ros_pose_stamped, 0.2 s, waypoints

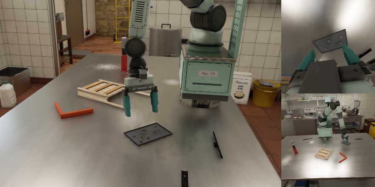R 245 333 79, -14 25 -96, -88 -48 0, 94. Camera 166 1158 469, 9 -93 -36, -99 -11 3
pose: {position: {x: 0.2450, y: 0.3327, z: 0.0792}, orientation: {x: -0.850, y: 0.505, z: 0.128, w: 0.074}}
gripper: {position: 0.0935}

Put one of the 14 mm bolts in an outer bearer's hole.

pose: {position: {x: 0.2308, y: 0.3455, z: 0.0741}, orientation: {x: -0.858, y: 0.490, z: 0.136, w: 0.076}}
